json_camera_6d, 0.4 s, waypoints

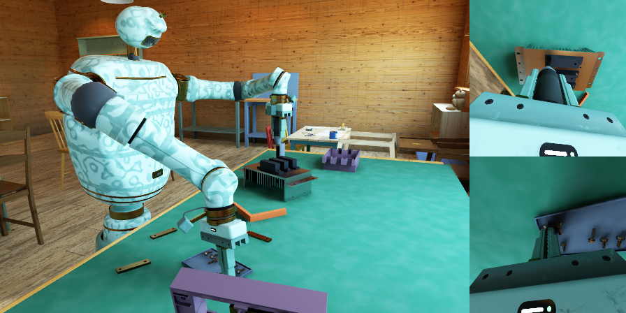R -14 258 761, 12 99 10, -65 0 76, 4. L 171 -89 1354, 2 97 24, 50 20 -84, 37. Base. Camera 445, -1 -97 -23
{"right": {"position": [-0.014, 0.258, 0.761], "rotation": [-0.752, 0.155, -0.641, -0.648, 0.005, 0.762], "gripper": 0.004}, "left": {"position": [0.171, -0.089, 1.354], "rotation": [0.867, -0.132, 0.481, 0.499, 0.199, -0.844], "gripper": 0.037}, "base": [0.000, 0.000, 0.000]}

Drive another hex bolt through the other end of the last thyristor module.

{"right": {"position": [-0.015, 0.253, 0.761], "rotation": [-0.752, 0.154, -0.641, -0.648, 0.004, 0.761], "gripper": 0.000}, "left": {"position": [0.172, -0.088, 1.354], "rotation": [0.867, -0.131, 0.481, 0.498, 0.198, -0.844], "gripper": 0.027}, "base": [0.000, 0.000, 0.000]}
